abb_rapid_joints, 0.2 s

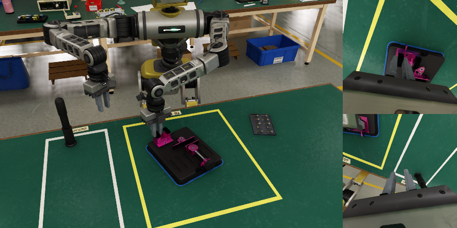R joints 105 59 -101 102 -82 91 -6, 440 -290 203, 0 0 -100, 74 -67 0, 23. L joints 87 -9 -103 59 -86 78 -85, 464 -97 78, -1 0 -100, -47 88 1, 14. Torso joints 372. Base. Camera 1365 -127 841, -80 8 -60, 10 99 0
T_ROB_R: MoveAbsJ [105.1,59.4,-100.8,102.2,-81.9,90.9,-6.0], vmax, fine, tool0;
T_ROB_R: g_MoveTo 22.7;
T_ROB_L: MoveAbsJ [86.8,-9.0,-102.6,58.7,-85.8,78.4,-84.5], vmax, fine, tool0;
T_ROB_L: g_MoveTo 14.4;
Set_torso [372.0];
Set_base [0.0,0.0,0.0];

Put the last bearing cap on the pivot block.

T_ROB_L: MoveAbsJ [86.4,-9.0,-102.8,58.5,-86.0,78.1,-84.6], vmax, fine, tool0;
T_ROB_L: g_MoveTo 0.3;
Set_base [0.0,0.1,0.0];
